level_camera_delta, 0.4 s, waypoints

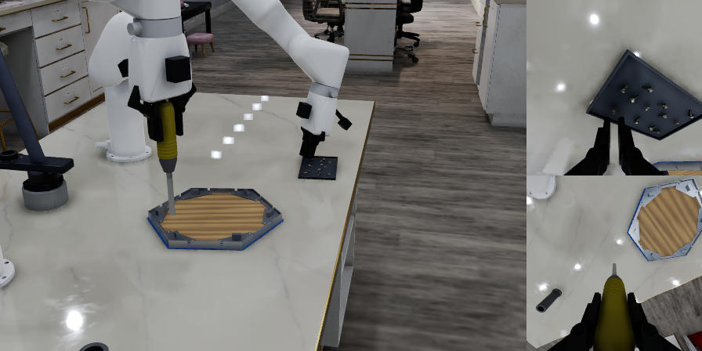R -171 320 980, -1 100 0, 69 1 73, 34. L 112 577 1534, -25 96 -11, 40 0 -92, 10. Camera 620, -1 39 92, 100 2 0

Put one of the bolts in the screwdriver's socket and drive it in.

R500499500500500500466 L500508501500509500500
